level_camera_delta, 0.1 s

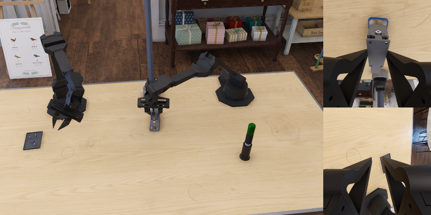R -456 971 1025, -54 83 -17, -84 -54 3, 19. L -41 1060 1215, 2 94 34, -100 0 4, 33. Camera 1152, 0 64 76, 100 0 0

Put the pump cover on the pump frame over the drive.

R500500500 L500501500500500500495
